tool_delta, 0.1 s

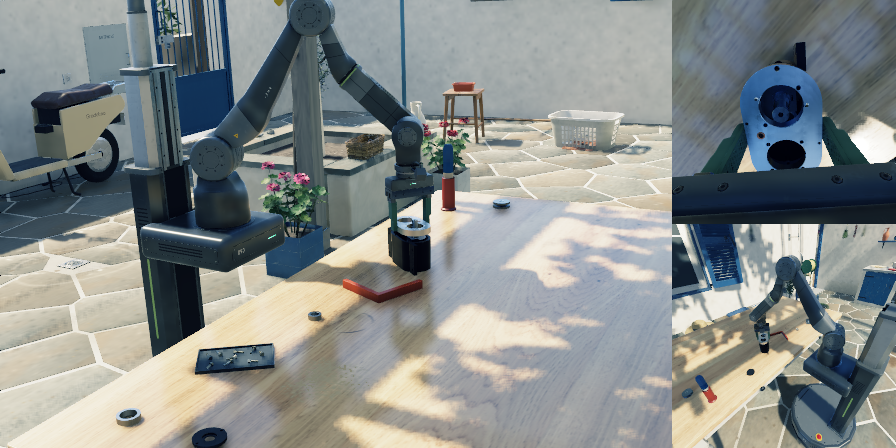R 156 575 1870, 0 100 0, -95 0 -32, 76. Base. Camera 1441, -1 29 96, 100 5 0

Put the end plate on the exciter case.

R499501503500500500490
